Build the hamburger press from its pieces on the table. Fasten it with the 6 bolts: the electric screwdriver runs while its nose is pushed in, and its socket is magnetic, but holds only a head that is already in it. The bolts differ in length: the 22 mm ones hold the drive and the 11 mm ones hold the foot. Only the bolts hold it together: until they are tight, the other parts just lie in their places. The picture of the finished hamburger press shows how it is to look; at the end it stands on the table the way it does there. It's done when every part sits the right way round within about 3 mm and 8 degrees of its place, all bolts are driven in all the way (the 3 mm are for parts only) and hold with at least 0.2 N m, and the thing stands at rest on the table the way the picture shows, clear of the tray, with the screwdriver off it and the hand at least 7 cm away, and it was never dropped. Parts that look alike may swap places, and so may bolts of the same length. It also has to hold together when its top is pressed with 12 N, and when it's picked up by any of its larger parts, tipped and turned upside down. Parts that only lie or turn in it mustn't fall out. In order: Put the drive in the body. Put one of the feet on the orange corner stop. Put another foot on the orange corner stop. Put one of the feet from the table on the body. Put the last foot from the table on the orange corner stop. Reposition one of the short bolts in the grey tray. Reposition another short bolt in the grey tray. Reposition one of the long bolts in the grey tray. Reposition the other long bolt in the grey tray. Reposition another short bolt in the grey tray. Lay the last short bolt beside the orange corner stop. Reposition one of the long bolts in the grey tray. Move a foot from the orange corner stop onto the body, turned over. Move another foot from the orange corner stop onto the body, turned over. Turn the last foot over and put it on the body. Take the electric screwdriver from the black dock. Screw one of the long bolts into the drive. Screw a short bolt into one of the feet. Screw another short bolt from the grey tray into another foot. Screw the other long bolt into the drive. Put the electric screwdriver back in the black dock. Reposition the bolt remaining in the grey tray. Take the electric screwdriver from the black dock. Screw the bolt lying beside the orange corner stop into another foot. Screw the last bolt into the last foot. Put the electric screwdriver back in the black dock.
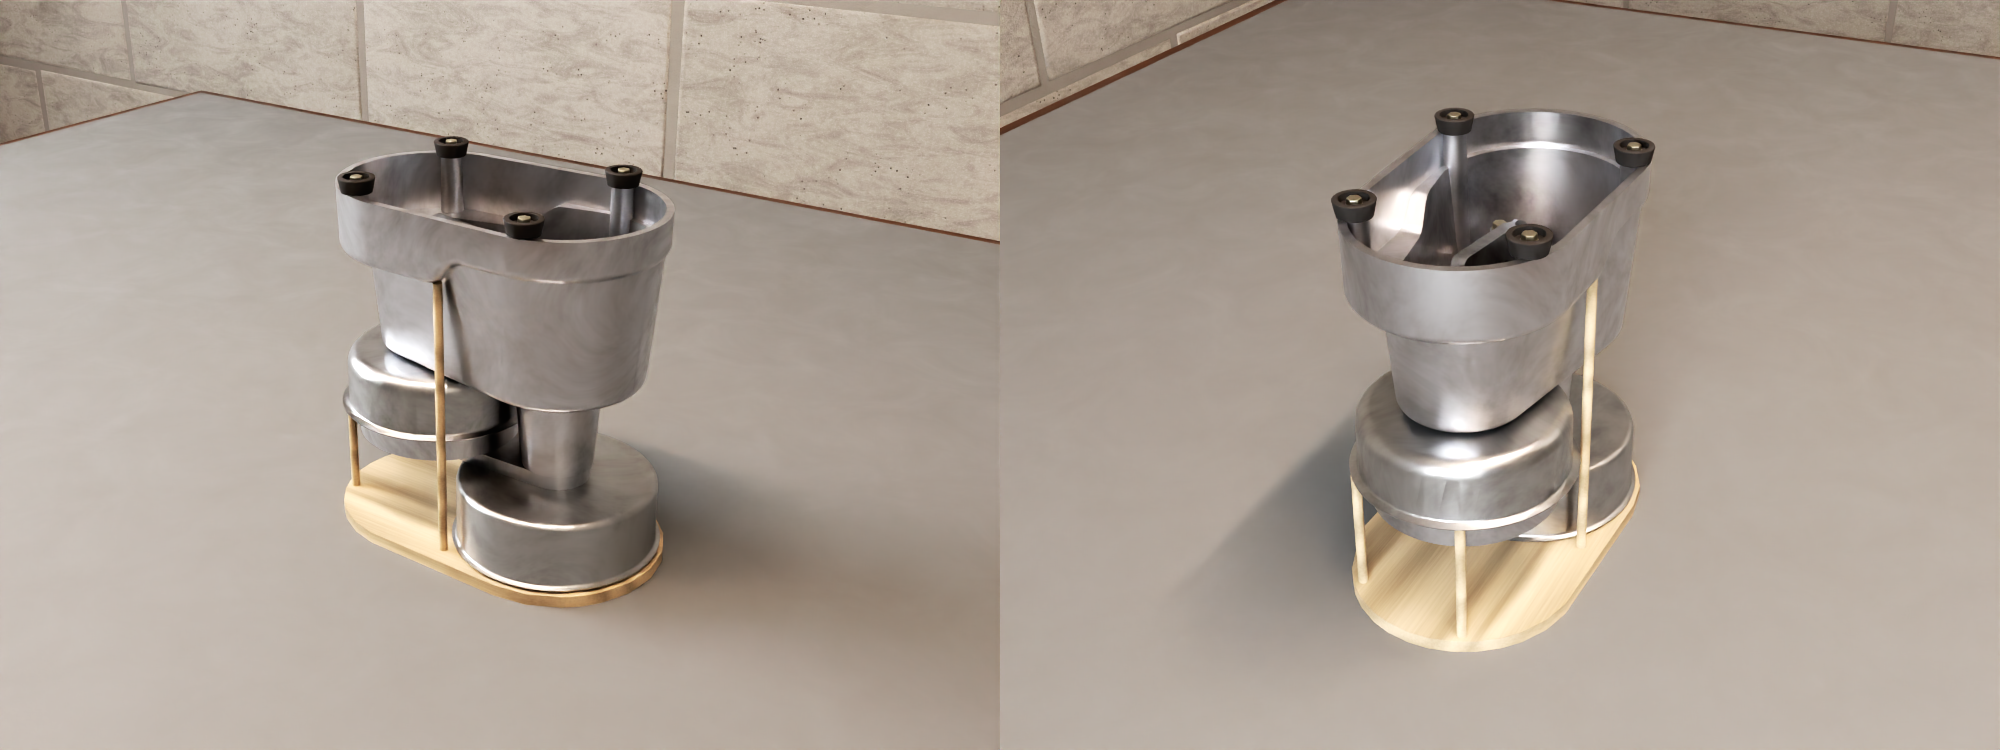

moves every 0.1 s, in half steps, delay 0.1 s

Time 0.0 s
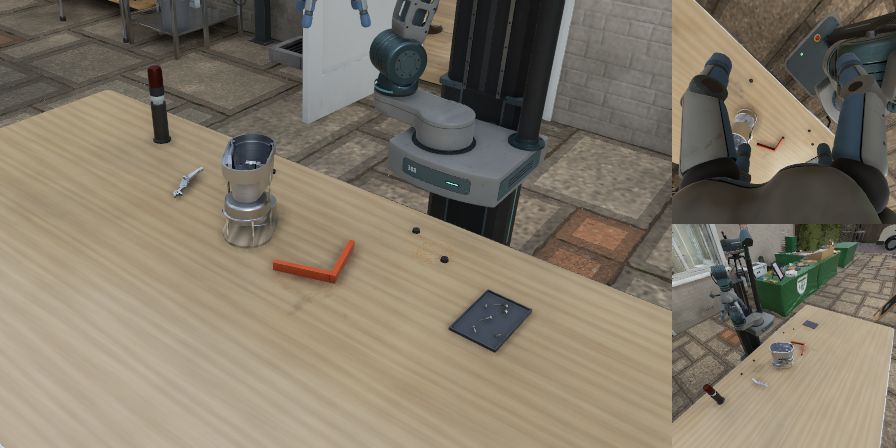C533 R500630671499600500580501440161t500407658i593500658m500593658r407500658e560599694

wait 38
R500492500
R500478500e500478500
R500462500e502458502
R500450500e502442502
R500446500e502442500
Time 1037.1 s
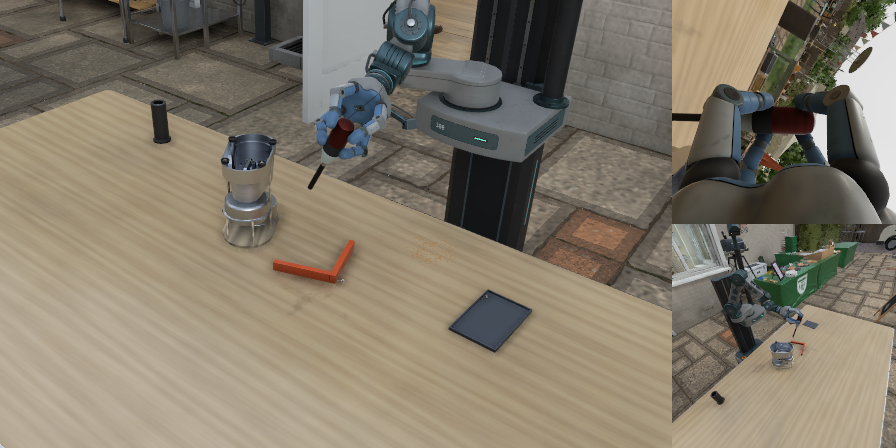C533 R507655554460525412466407489047t500468656i531500656m500534655r467500656e545587659

R571568461531466528500t499524489i470488485m493472487r539490477
R571566461529466528500t499524489i470488485m493472487r539490477
R571564459525466529500t499524489i470488485m493472487r539490477
R573568459525466527500t499524489i470488485m493472487r539490477
R569570460522468526500t499524489i470488485m493472487r539490477
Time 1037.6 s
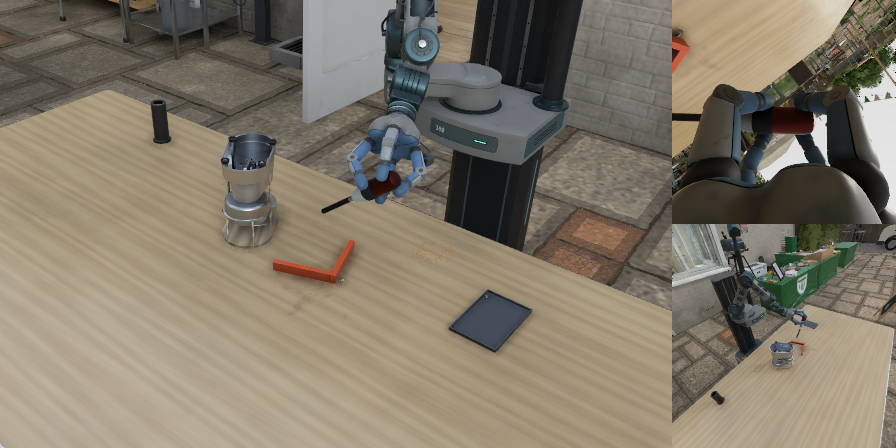C533 R526674543478541411499409458047t500468656i531500656m500534655r467500656e546592647

R567568462519470522500t499524489i470488485m493473487r539490477
R567572462517474521500t499524489i470488485m493472487r539490477
R563576463512480518500t499524489i470488485m493472487r539490477e527546437
R553578470507488511500t499524489i470488485m493473487r539490477
R536572479503494503500t499524489i470488485m493473487r539490477
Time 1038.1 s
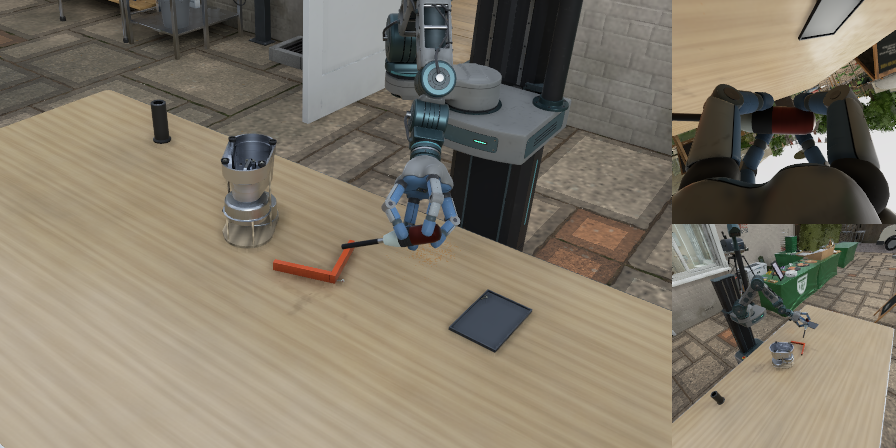C533 R544694532490552415529420447047t500468656i531500656m500534655r467500656e551601629

R514558491t499524489i470488485m493473487r539490477
R500544498t499524489i470488485m493473487r539490477
R491528504t499524489i470488485m493473487r539490477
R489516505t499524489i470488485m493473487r539490477
R491508504t499524489i470488485m493473487r539490477
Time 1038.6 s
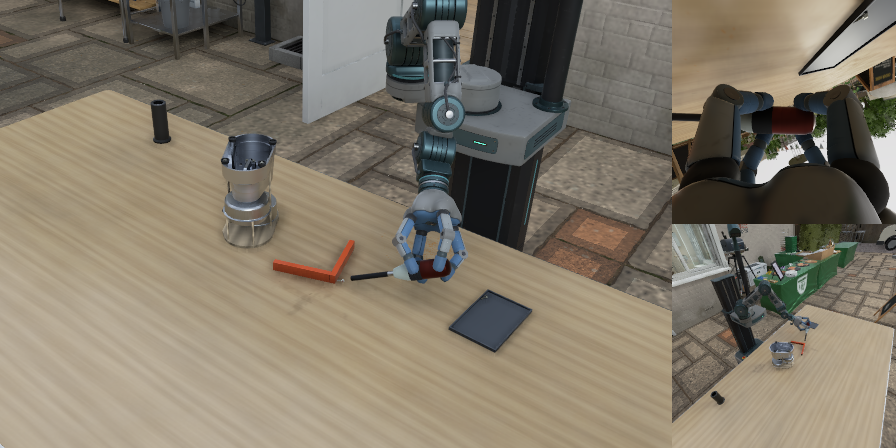C533 R548708530492553416531421447047t500468656i531500656m500534655r467500656e554611620

Rt499524489i470488485m493473487r539490477
Rt499524489i470488485m493473487r539490477
Rt499524489i470488485m493473487r539490477
Rt499524489i470488485m492473487r539490477
Rt499524489i470488485m492473487r539490477
Rt499524489i470488485m492473487r539490477
Rt499524489i470488485m492473487r539490477
Rt499524489i470488485m492473487r539490477
Rt499524489i470488485m492473487r539490477
Rt499524489i470488485m492473487r539490477
Rt499524489i470488485m492473487r539490477
Rt499524489i470488485m492473487r539490477
Rt499524489i470488485m492473487r539490477
Rt499524489i470488485m492473487r539490477
Rt499524489i470488485m492473487r539490477
Rt499524489i470488485m492473487r539490477
Rt499524489i470488485m492473487r539490477
Rt499524489i470488485m492473487r539490477
Rt499524489i470488485m492473487r539490477
Rt499524489i470488485m492473487r539490477
Rt499524489i470488485m492473487r539490477
Rt499524489i470488485m492473487r539490477
Rt499524489i470488485m492473487r539490477
Rt499524489i470488485m492473487r539490477
Rt499524489i470488485m492473487r539490477
Rt499524489i470488485m492473487r539490477
Rt499524489i470488485m492473487r539490477
Rt499524489i470488485m492473487r539490477
Rt499524489i470488485m492473487r539490477
Rt499524489i470488485m492473487r539490477
Rt499524489i470488485m492473487r539490477
Rt499524489i470488485m492473487r539490477
Rt499524489i470488485m492473487r539490477
Rt499524489i470488485m492473487r539490477
Rt499524489i470488485m492473487r539490477
Rt499524489i470488485m492473487r539490477
Rt499524489i470488485m492473487r539490477
Rt499524489i470488485m492473488r539490477
Rt499524489i470488485m492473488r539490477
Rt499524489i470488485m492473487r539490477
Rt499524489i470488485m492473487r539490477
Rt499524489i470488485m492473487r539490477
Rt499524489i470488485m492473488r539490477
Rt499524489i470488485m492473488r539490477
Rt499524489i470488485m492473488r539490477
Rt499524489i470488485m492473487r539490477
Rt499524489i470488485m492473487r539490477
Rt499524489i470488485m492473488r539490477
Rt499524489i470488485m492473488r539490477
Rt499524489i470488485m492473488r539490477
Rt499524489i470488485m492473487r539490477
Rt499524489i470488485m492473488r539490477
Rt499524489i470488485m492473488r539490477
Rt499524489i470488485m492473488r539490477
Rt499524489i470488485m492473488r539490477
Rt499524489i470488485m492473488r539490477
Rt499524489i470488485m492473488r539490477
Rt499524489i471488485m492473488r539490477
Rt499524489i471488485m492473488r539490477
Rt499524489i471488485m492473488r539490477
Rt499524489i470488485m492473488r539490477
Rt499524489i471488485m492473488r539490477
Rt499524489i471488485m492473488r539490477
Rt499524489i471488485m492473488r539490477
Rt499524489i471488485m492473488r539490477
Rt499524489i471488485m492473488r539490477
Rt499524489i471488485m492473488r539490477
Rt499524489i471488485m492473488r539490477
Rt499524489i471488485m492473488r539490477
Rt499524489i471488485m492473488r539490477
Rt499524489i471488485m492473488r539490477
Rt499524489i471488485m492473488r539490477
Rt499524489i471488485m492473488r539490477
Rt499524489i471488485m492473488r539490477
Rt499524489i471488485m492473488r539490477
Rt499524489i471488485m492473488r539490477
Rt499524489i471488485m492473488r539490477
Rt499524489i471488485m492473488r539490477
Rt499524489i471488485m492473488r539490477
Rt499524489i471488485m492473488r539490477
Rt499524489i471488485m492473488r539490477
Rt499524489i471488485m492473488r539490477
Rt499524489i471488485m492473488r539490477
Rt499524489i471488485m492473488r539490477
Rt499524489i471488485m492473488r539490477
Rt499524489i471488485m492473488r539490477
Rt499524489i471488485m492473488r539490477
Rt499524489i471488485m492473488r539490477
Rt499524489i471488485m492473488r539490477
Rt499524489i471488485m492473488r539490477
Rt499524489i471488485m492473488r539490477
Rt499524489i471488485m492473488r539490477
Rt499524489i471488485m492473488r539490477
Rt499524489i471488485m492473488r539490477
Rt499524489i471488485m492473488r539490477
Rt499524489i471488485m492473488r539490477
Rt499524489i471488485m492473488r539490477
Rt499524489i471488485m492473488r539490477
Rt499524489i471488485m492473488r539490477
Rt499524489i471488485m492473488r539490477
Rt499524489i471488485m492473488r539490477
Rt499524489i471488485m492473488r539490477
Rt499524489i471488485m492473488r539490477
Rt499524489i471488485m492473488r539490477
Rt499524489i471488485m492473488r539490477
Rt499524489i471488485m492473488r539490477
Rt499524489i471488485m492473488r539490477
Rt499524489i471488485m492473488r539490477
Rt499524489i471488485m492473488r539490477
Rt499524489i471488485m492473488r539490477
Rt499524489i471488485m492473488r539490477
Rt499524489i471488485m492473488r539490477
Rt499524489i471488485m492473488r539490477
Rt499524489i471488485m492473488r539490477
Rt499524489i471488485m492473488r539490477
Rt499524489i471488485m492473488r539490477
Rt499524489i471488485m492473488r539490477
Rt499524489i471488485m492473488r539490477
R500498500502500502500t499524489i471488485m492473488r539490477
R500498498510496500500t499524489i471488485m492473488r539490477
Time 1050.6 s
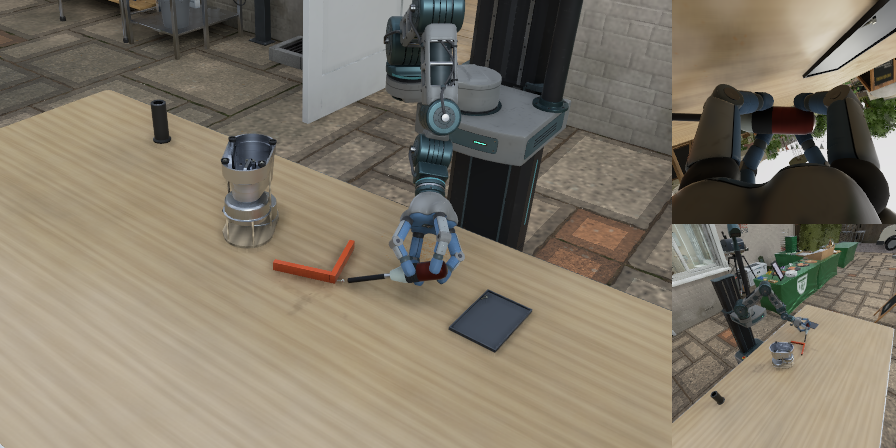C533 R547709530492553416531421447047t500468656i531500656m500534655r467500656e553612619

R499496496519492496500t499524489i471488485m492473488r539490477
R500496498527490494500t499524489i471488485m492473488r539490477
R500494500531488491500t499524489i471488485m491473488r539490477
R500492500533486490500t499524489i471488485m491473488r539490477
R498494500533486490500t499524489i471488485m491473488r539490477
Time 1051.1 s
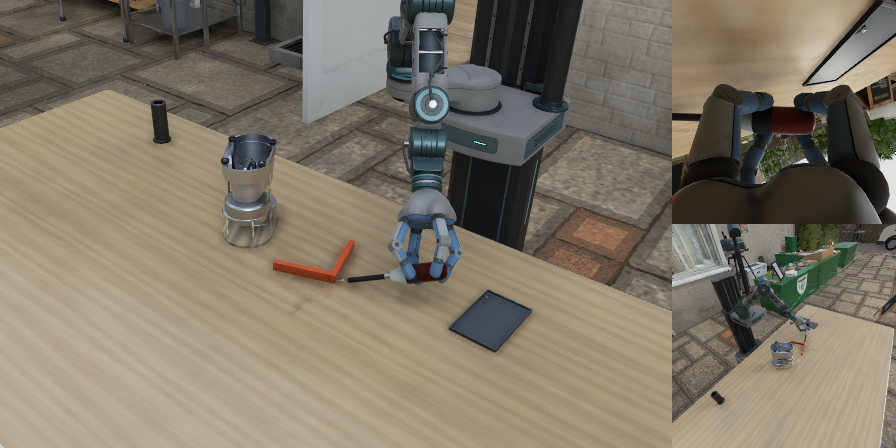C533 R547710530500568426532430436047t500468656i531500656m500534655r467500656e548607620

R498494500533486490500t499524489i471488485m491473488r539490477
R498496500533486490500t499524489i471488485m491473488r539490477
R498496500533486490500t499524489i471488485m491473488r539490477
R498498500531486491500t499524489i471488485m491473488r539490477
R498498498527488492500t499524489i471488485m491473488r539490477
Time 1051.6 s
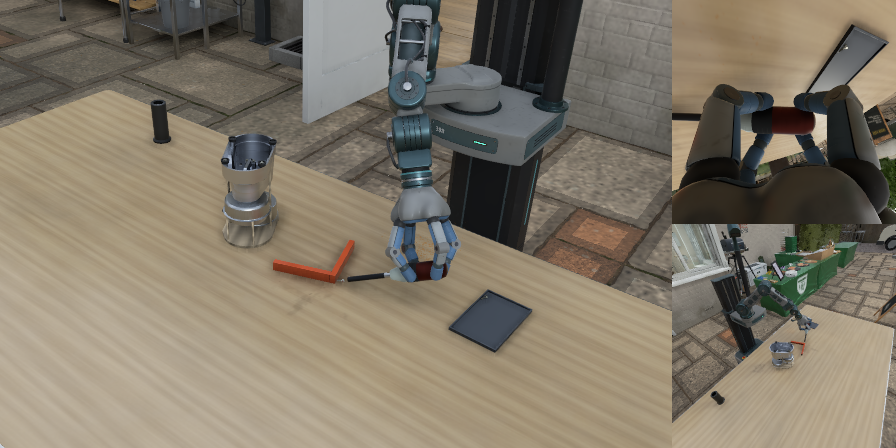C533 R547709530515586450535449422047t500468656i531500656m500534655r467500656e541607617

R498500498523490493500t499524489i471488485m491473488r539490477
R500500500t499524489i471488485m491473488r539490477
R500500500504498499500t499524489i471488485m491473488r539490477
Rt499524489i471488485m491473488r539490477
Rt499524489i471488485m491473488r539490477
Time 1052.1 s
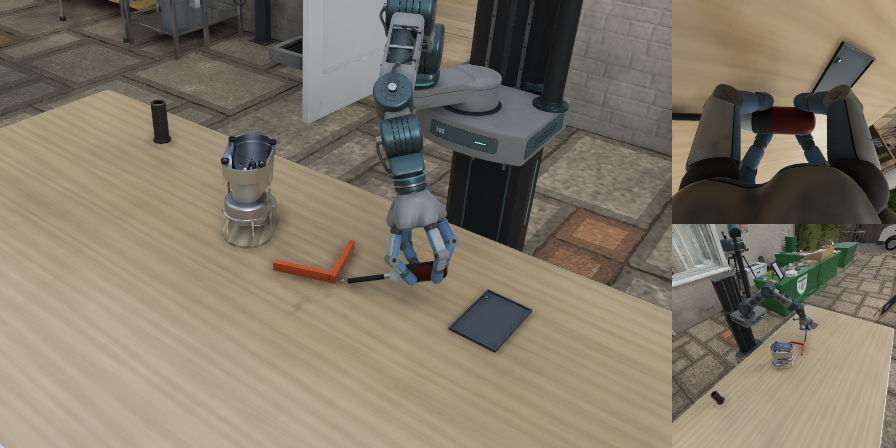C533 R547710531523591466538460417047t500468656i531500656m500534655r467500656e539610612

Rt499524489i471488485m491473488r539490477
Rt499524489i471488485m491473488r539490477
Rt499524489i471488485m491473488r539490477
Rt499524489i471488485m491473488r539490477
Rt499524489i471488485m491473488r539490477
Rt499524489i471488485m491473488r539490477
Rt499524489i471488485m491473488r539490477
Rt499524489i471488485m491473488r539490477
Rt499524489i471488485m491473488r539490477
Rt499524489i471488485m491473488r539490477
Rt499524489i471488485m491473488r539490477
Rt499524489i471488485m491473488r539490477
Rt499524489i471488485m491473488r539490477
Rt499524489i471488485m491473488r539490477
Rt499524489i471488485m491473488r539490477
Rt499524489i471488485m491473488r539490477
Rt499524489i471488485m491473488r539490477
Rt499524489i471488485m491473488r539490477
Rt499524489i471488485m491473488r539490477
Rt499524488i471488485m491473487r539490477
Rt499524488i471488485m491473487r539490477
Rt499524489i471488485m491473488r539490477
Rt499524489i471488485m491473488r539490477
Rt499524489i471488485m491473488r539490477
Rt499524489i471488486m491473488r539490477
Rt499524489i471488486m491473488r539490477
Rt499524489i471488485m491473488r539490477
Rt499524489i471488485m491473488r539490477
Rt499524489i472488486m491473488r539490477
Rt499524489i472488486m491473488r539490477
Rt499524489i472488486m491473488r539490477
Rt499524489i471488486m491473488r539490477
Rt499524489i471488486m491473488r539490477
Rt499524489i472488486m491473488r539490477
Rt499524489i472488486m491473488r539490477
Rt499524489i472488486m491473488r539490477
Rt499524489i472488486m491473488r539490477
Rt499524489i472488486m491473488r539490477
Rt499524489i472488486m491473488r539490477
Rt499524489i472488486m491473488r539490477
Rt499524489i472488486m491473488r539490477
Rt499524489i472488486m491473488r539490477
Rt499524489i472488486m491473488r539490477
Rt499524489i472488486m491473488r539490477
Rt499524489i472488486m491473488r539490477
Rt499524489i472488486m491473488r539490477
Rt499524489i472488486m491473488r539490477
Rt499524489i472488486m491473488r539490477
Rt499524489i472488486m491473488r539490477
Rt499524489i472488486m491473488r539490477
Rt499524489i472488486m491473488r539490477
Rt499524489i472488486m491473488r539490477
R500496502t499524489i472488486m491473488r539490477
R499496506t499524489i472488486m491473488r539490477
R497498507t499524489i472488486m491473488r539490477
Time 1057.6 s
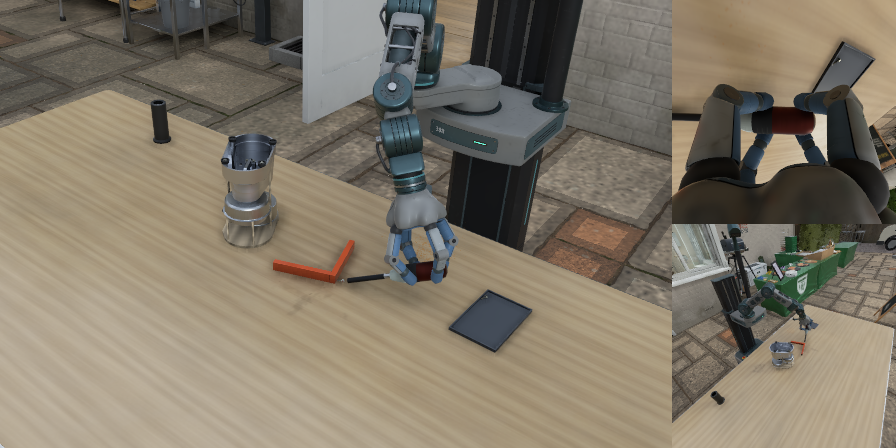C533 R547710531523591466538460417047t500468656i531500656m500534655r467500656e539610612

R497498505t499524489i472488486m491473488r539490477
Rt499524489i472488486m491473488r539490477
Rt499524489i472488486m491473488r539490477
Rt499524489i472488486m491473488r539490477
Rt499524489i472488486m491473488r539490477
Rt499524489i472488486m491473488r539490477
Rt499524489i472488486m491473488r539490477
Rt499524489i472488486m491473488r539490477
Rt499524489i472488486m491473488r539490477
Rt499524489i472488486m491473488r539490477
Rt499524489i472488486m491473488r539490477
Rt499524489i472488486m491473488r539490477
R498500500506498499500t499524489i472488486m491473488r539490477
R494502499514496497500t499524489i472488486m491473488r539490477
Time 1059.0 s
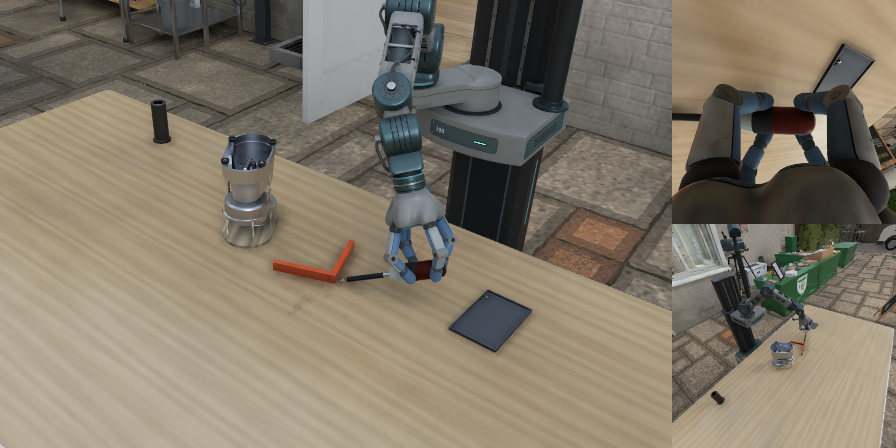C533 R547710532523591466538460417047t500468656i531500656m500534655r467500656e539610612

R492504500512496497500t499524489i472488486m491473488r539490477
R492504500506496499500t499524489i472488486m491473488r539490477
R493500504t499524489i472488486m491473488r539490477
R492500502t499524489i472488486m491473488r539490477
R494500501496502501500t499524489i472488486m491473488r539490477
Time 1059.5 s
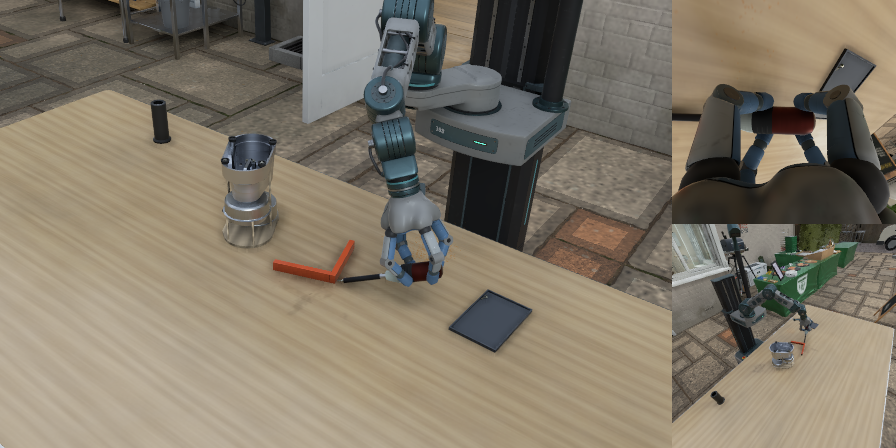C533 R545711532525593473540465416047t500468656i531500656m500534655r467500656e537613609

R496500501493504504500t499524489i472488486m491473488r539490477
R497498503485508506500t499524489i472488486m491473488r539490477
R497500503477510507500t499524489i472488486m491473488r539490477
R497500505471512509500t499524489i472488486m491473488r539490477
R497500507471512509500t499524489i472488486m491473488r539490477
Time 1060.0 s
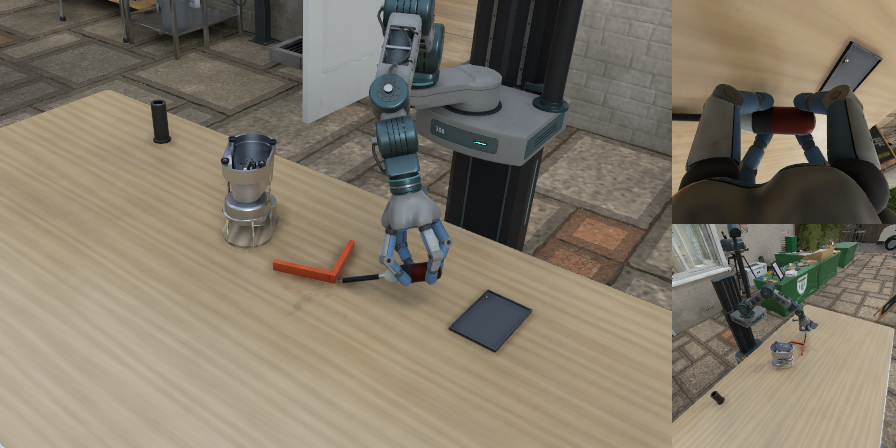C533 R545711532521591463538458418047t500468656i531500656m500534655r467500656e538610613

R501500506471510509500t499524489i472488486m491473488r539490477
R501500504473510508500t499524489i472488486m491473488r539490477
R499500504475510506500t499524489i472488486m491473488r539490477
R499498504477510505500t499524489i472488486m491473488r539490477
R505496503t499524489i472488486m491473488r539490477
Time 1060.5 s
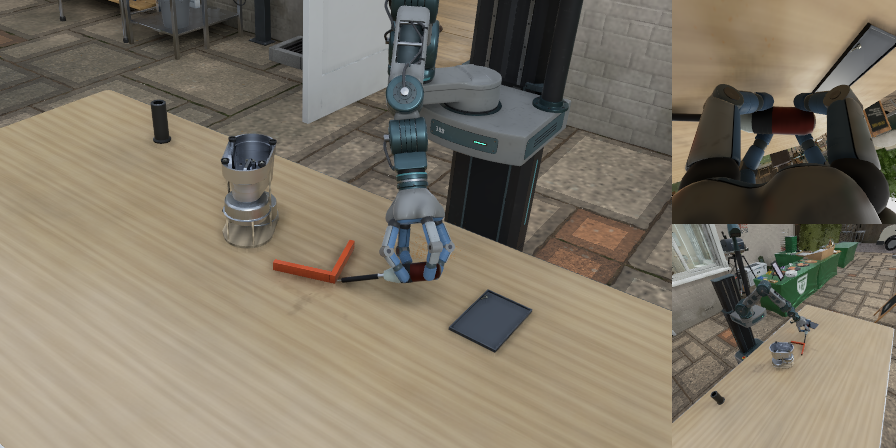C533 R544711532509579440534441427047t500468656i531500656m500534655r467500656e541607620

R510494498t499524489i472488486m490473488r539490477
R515488494500500500500t499524489i472488486m490473488r539490477
R518484496t499524489i472488486m490473488r539490477
R512486499t499524489i472488486m490473488r539490477
Rt499524489i472488486m490473488r539490477
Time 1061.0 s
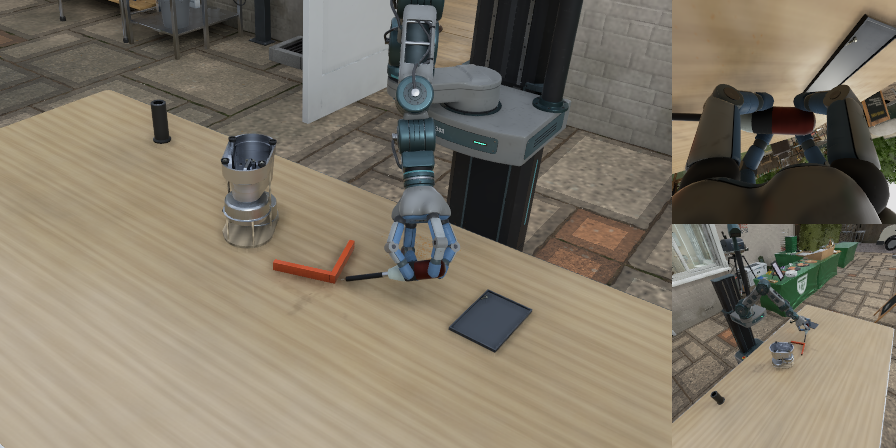C533 R547709531507576435533437430047t500468656i531500656m500534655r467500656e544605621

Rt499524489i472488486m490473488r539490477
Rt499524489i472488486m490473488r539490477
Rt499524489i472488486m490473488r539490477
Rt499524489i472488486m490473488r539490477
Rt499524489i472488486m490473488r539490477
Rt499524489i472488486m490473488r539490477
Rt499524489i472488486m490473488r539490477
Rt499524489i472488486m490473488r539490477
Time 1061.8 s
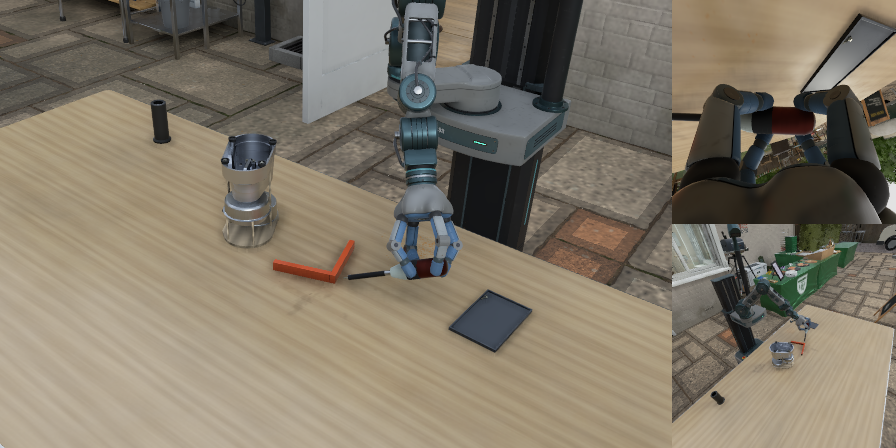C533 R547708531507576435533437430047t500468656i531500656m500534655r467500656e544605621

R500498500t499524489i472488486m490473488r539490477
Rt499524489i472488486m490473488r539490477
Rt499524489i472488486m490473488r539490477
Rt499524489i472488486m490473488r539490477
Rt499524489i472488486m490473488r539490477
Rt499524489i472488486m490473488r539490477
Rt499524489i472488486m490473488r539490477
Rt499524489i472488486m490473488r539490477
Rt499524489i472488486m490473488r539490477
Rt499524489i472488486m490473487r539490477
Rt499524489i472488486m490473487r539490477
Rt499524489i472488486m490473488r539490477
Rt499524489i472488486m490473488r539490477
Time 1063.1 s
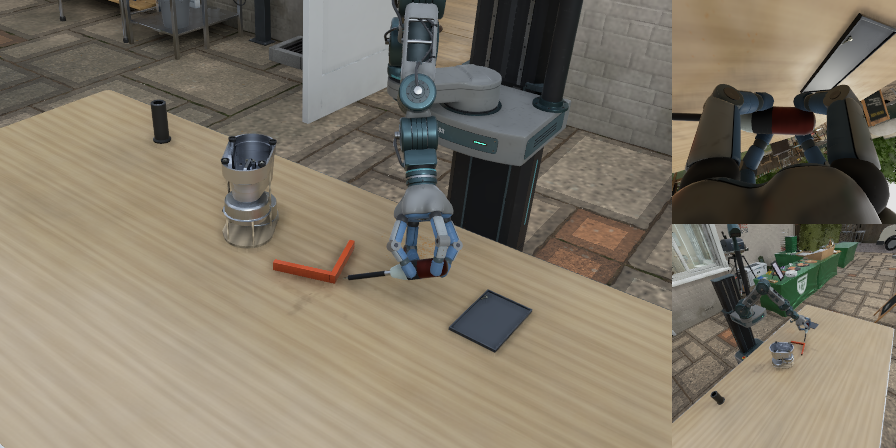C533 R547708531507576435533437430047t500468656i531500656m500534655r467500656e544605621

Rt499524489i472488486m490473488r539490477
Rt499524489i472488486m490473488r539490477
Rt499524489i472488486m490473488r539490477
Rt499524489i472488486m490473487r539490477
Rt499524489i472488486m490473487r539490477
Rt499524489i472488486m490473488r539490477
Rt499524489i472488486m490473488r539490477
Rt499524489i472488486m490473488r539490477
Rt499524489i472488486m490473487r539490477
Rt499524489i472488486m490473487r539490477
Rt499524489i472488486m490473488r539490477
Rt499524489i472488486m490474488r539490477
Rt499524489i472488486m490473487r539490477
Rt499524489i472488486m490473487r539490477
Rt499524489i472488486m490473487r539490477
Rt499524489i472488486m490474488r539490477
Rt499524489i472488486m490474488r539490477
Rt499524489i472488486m490474488r539490477
Rt499524489i472488486m490473487r539490477
Rt499524489i472488486m490473487r539490477
Rt499524489i472488486m490474488r539490477
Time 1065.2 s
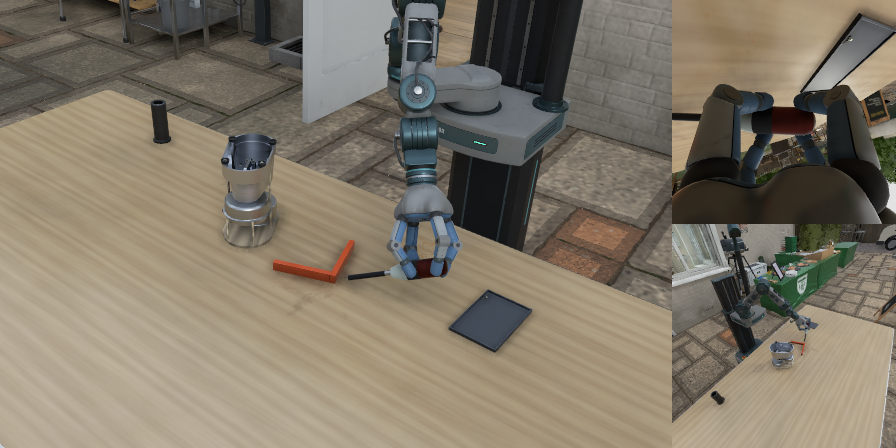C533 R547708531507576435533437430047t500468656i531500656m500534655r467500656e544605621

Rt499524489i472488486m490474488r539490477
Rt499524489i472488486m490474488r539490477
Rt499524489i472488486m490473487r539490477
Rt499524489i472488486m490473487r539490477
Rt499524489i472488486m490474488r539490477
Rt499524489i472488486m490474488r539490477
Rt499524489i472488486m490474488r539490477
Rt499524489i473488486m490474488r539490477
Rt499524489i473488486m490474488r539490477
Rt499524489i473488486m490474488r539490477
Rt499524489i473488486m490473488r539490477
Rt499524489i473488486m490473488r539490477
Rt499524489i473488486m490474487r539490477
Rt499524489i473488486m490474487r539490477
Rt499524489i473488486m490474488r539490477
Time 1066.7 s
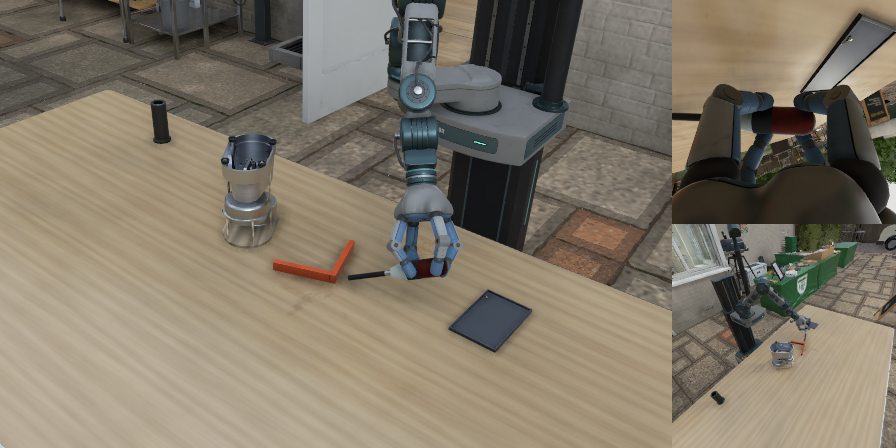C533 R547708531507576435533437430047t500468656i531500656m500534655r467500656e544605621

Rt499524489i473488486m490474488r539490477
Rt499524489i473488486m490474488r539490477
Rt499524489i473488486m490474488r539490477
Rt499524489i473488486m490474488r539490477
Rt499524489i473488486m490474488r539490477
Rt499524489i473488486m490474488r539490477
Rt499524489i473488486m490474488r539490477
Rt499524489i473488486m490474488r539490477
Rt499524489i473488486m490474488r539490477
Rt499524489i473488486m490474488r539490477
R500488500t499524489i473488486m490474488r539490477
R502474500t499524489i473488486m490474488r539490477
R494454501t499524489i473488486m490474488r539490477e498482527
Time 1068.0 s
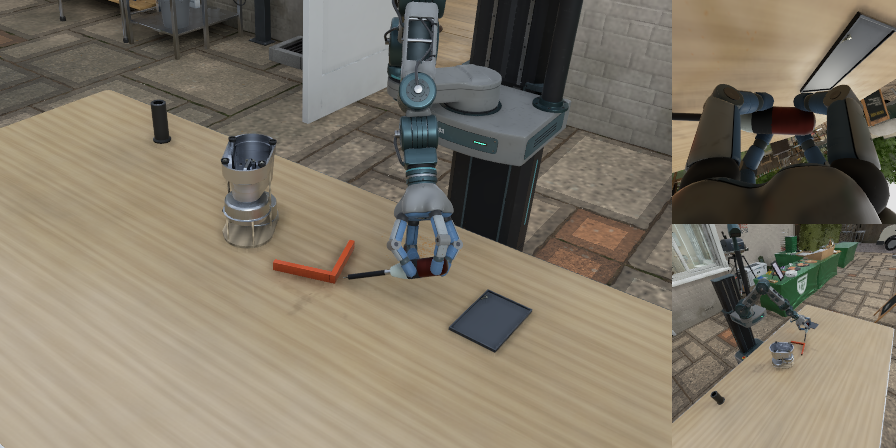C533 R547707531507576435533437430047t500468656i531500656m500534655r467500656e544605621

R483438506t499524489i473488486m490474488r539490477
R460428513t499524489i473488486m490474488r539490477
R439426520t499524489i473488486m490474488r539490477
R426428525t499524489i473488486m490474488r539490477
R420428528t499524489i473488486m490474488r539490477
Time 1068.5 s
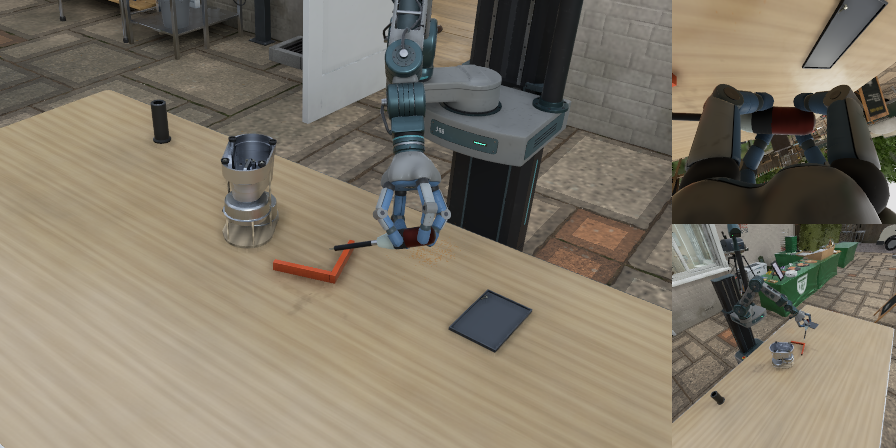C533 R538691534506576435533437430046t500468656i531500656m500534655r467500656e541598631

R419430531t499524490i473488487m490474488r539490477
R417434533t499524490i473488487m490474488r539490477
R416438538t499524489i473488486m490474488r539490477
R419438539t499524489i473488486m490474488r539490477
R418438543t499524489i473488487m490474488r539490477
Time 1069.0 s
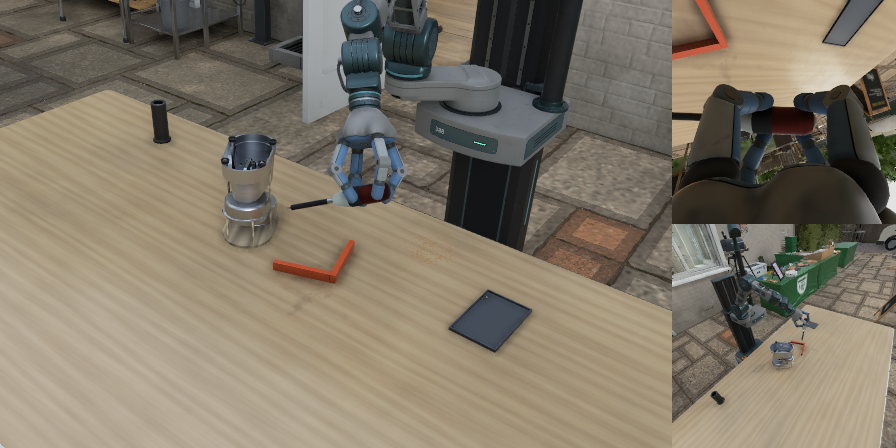C533 R517673543506576435533437430047t500468656i531500656m500534655r467500656e533592644

R418438545t499524489i473488487m490474488r539490477
R420438547498502500500t499524489i473488487m490474488r539490477
R422440546t499524489i473488487m490474488r539490477
R427442549493518495500t499524489i473488487m490474488r539490477
R430448551485538487500t499524489i473488487m490474488r539490477
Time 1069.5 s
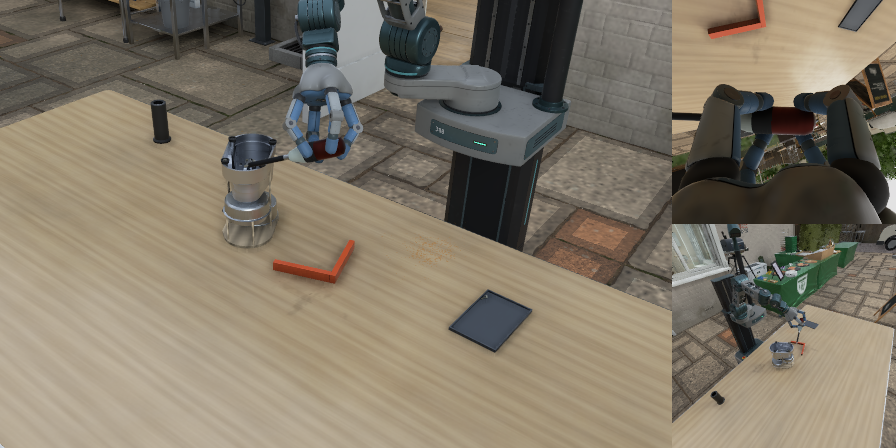C533 R496658555505575434531436430046t500468656i531500656m500534655r467500656e527590655

R438452553478552483500t499524489i473488487m490474488r539490477
R444454552473556481500t499524489i473488487m490474488r539490477
R449458546471556482500t499524489i473488487m490474488r539490477e529482565
R451460546469556482500t499524489i473488487m490474488r539490477
R453464548467556483500t499524489i473488487m490474488r539490477
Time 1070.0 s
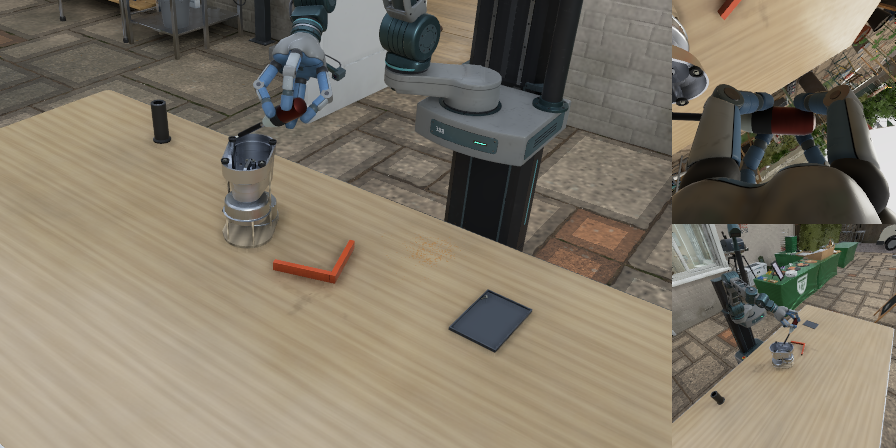C533 R480646568481559422488419442046t500468656i530500656m500534655r467500656e532586671

R457464547465556483500t499524489i473488487m490474488r539490477
R461466544463554484500t499524489i473488487m490474488r539490477
R459466546462554486500t499524489i473488487m490474488r539490477
R459468546460552489500t499524489i473488487m489474488r539490477
R459468546457550489500t499524489i473488487m489474488r539490477
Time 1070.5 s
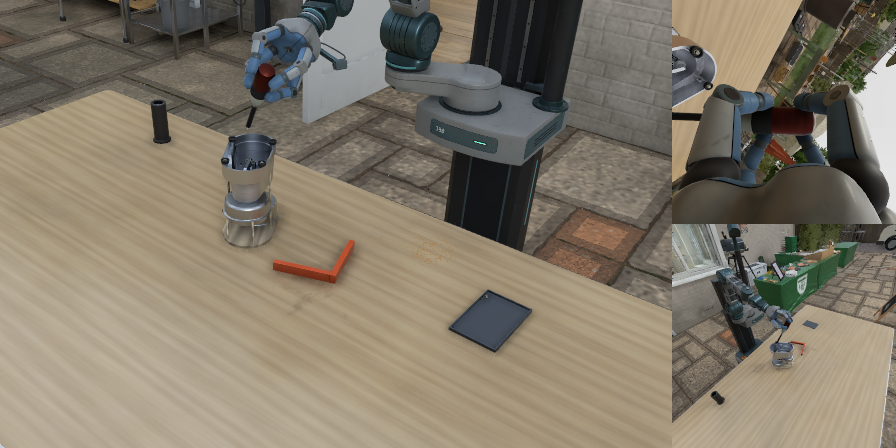C533 R467636580449537423456411487046t500468656i530500656m500534655r467500656e541582682

R458470549455550492500t499524489i473488487m489474488r539490477
R453472554454550494500t499524489i473488487m489474488r539490477
R450476559454546496500t499524489i473488487m489474488r539490477
R447480565457540500500t499524489i473488487m489474488r539490477
R456500557466532502500t499524489i473488487m489474488r539490477
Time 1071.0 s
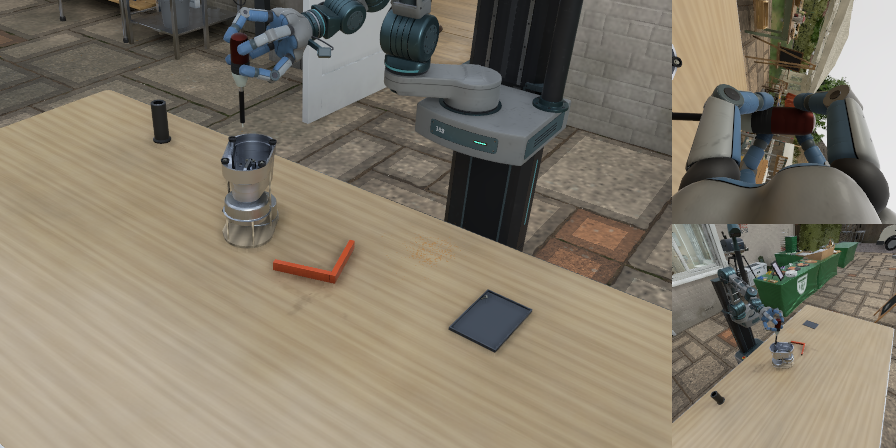C533 R455628595421512441456421542046t500468656i530500656m500534655r467500656e544581680

R472526537476522503500t499524489i473488487m489474488r539490477e476508438
R486536518488514503500t499524489i473488487m489474488r539490477
R495532505496506501500t499524489i473488487m489474488r539490477
R500518500t499524489i474488487m489474488r539490477
Rt499524489i474488487m489474488r539490477
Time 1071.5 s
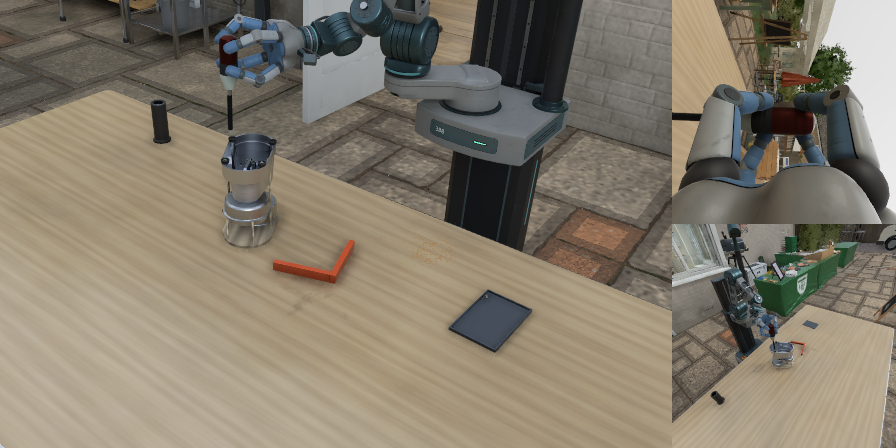C533 R449634602413503450464428560046t500468656i530500656m500533655r467500656e540583668

Rt499524489i474488487m489474488r539490477
Rt499524489i474488487m489474488r539490477
R500500500t499524489i474488487m489474488r539490477
Rt499524489i474488487m489474488r539490477
Rt499524489i474488487m489474488r539490477
Rt499524489i474488487m489474488r539490477
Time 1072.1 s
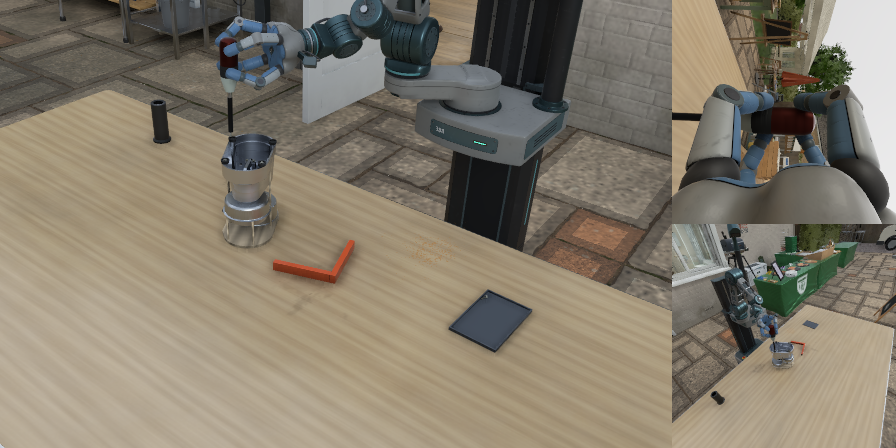C533 R449635602413503451464428559046t500468656i530500656m500533655r467500656e539583667

Rt499524489i474488487m489474488r539490477
Rt499524489i474488487m489474488r539490477
Rt499524489i474488487m489474488r539490477
Rt499524489i474488487m489474488r539490477
Rt499524489i474488487m489474488r539490477
R500500502t499524489i474488487m489474488r539490477
R499502504502500498500t499524489i474488487m489474488r539490477
R497502505501500496500t499524489i474488487m489474488r539490477
R498502502t499524489i474488487m489474488r539490477
R502504500500500498500t499524489i474488487m489474488r539490477
R502502500t499524489i474488487m489474488r539490477
